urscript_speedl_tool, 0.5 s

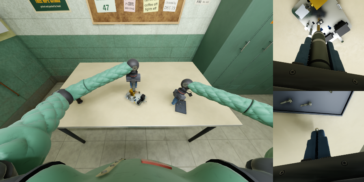R 336 693 478, -31 92 -23, 13 -20 -97, 2. L -26 557 560, 0 100 0, 100 0 1, 30. Base. Head -1 47. Camera 733, 0 74 67, 100 0 0

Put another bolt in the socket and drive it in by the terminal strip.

speedl(in_tool([-0.104, -0.078, -0.004, -0.42, -0.35, 1.23]), a=5) # right
rq_move(247) # right
speedl(in_tool([0.000, 0.000, 0.000, 0.00, 0.00, 0.00]), a=5) # left
rq_move(254) # left
set_base([0.000, 0.000, 0.000])
set_head([0.00, 0.00])
